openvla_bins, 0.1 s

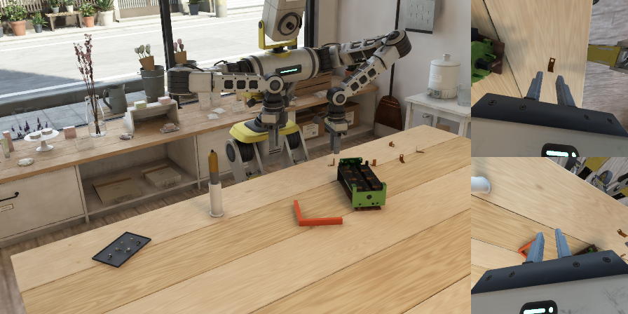R 128 -43 1536, 5 92 39, 36 -38 85, 23. L 380 -30 1764, 5 92 39, -19 -38 91, 27. Base. Camera 760, -5 -92 -40

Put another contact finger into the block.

128 128 128 128 128 128 53 128 134 131 128 129 128 63 128 128 128
